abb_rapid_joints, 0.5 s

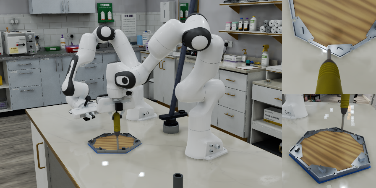R joints -32 27 26 141 63 70 19, 429 -212 106, -20 94 -26, 98 21 0, 2. L joints -79 26 107 149 -34 44 -36, 420 139 198, 0 -2 -100, -100 4 0, 34. Camera 1062 1658 707, -45 -86 -23, -89 46 -2
T_ROB_R: MoveAbsJ [-31.8,26.5,26.4,141.4,63.1,70.3,18.7], vmax, fine, tool0;
T_ROB_R: g_MoveTo 1.7;
T_ROB_L: MoveAbsJ [-78.9,25.6,107.2,149.4,-34.4,43.8,-36.0], vmax, fine, tool0;
T_ROB_L: g_MoveTo 33.6;

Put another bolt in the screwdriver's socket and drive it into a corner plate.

T_ROB_R: g_MoveTo 0.3;
T_ROB_L: MoveAbsJ [-79.6,26.0,107.9,149.4,-34.7,44.1,-35.7], vmax, fine, tool0;
T_ROB_L: g_MoveTo 27.1;
